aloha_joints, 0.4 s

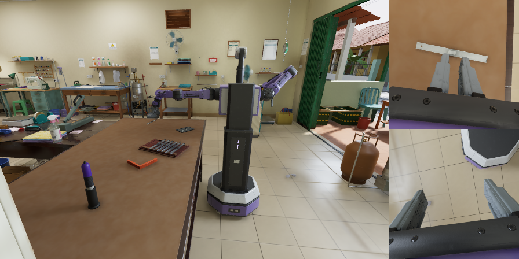R joints 156 44 12 111 -12 -101 55, 373 -330 176, -43 0 -90, 0 100 0, 94. L joints 86 108 87 69 51 82 18, 244 850 110, 1 40 -92, 98 -20 -8, 19. Torso joints 676. Base. Camera -1636 185 581, 94 11 -33, 12 -99 0
[1.504, 1.892, 1.513, 1.200, 0.894, 1.425, 0.320, 0.20, 2.721, 0.769, 0.208, 1.946, -0.205, -1.755, 0.955, 1.00, 0.676, 0.000, 0.000, 0.000]

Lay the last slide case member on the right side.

[1.646, 1.803, 1.166, 0.975, 1.170, 0.991, 0.375, 0.00, 2.721, 0.770, 0.207, 1.946, -0.206, -1.755, 0.954, 1.00, 0.676, 0.000, 0.000, 0.000]
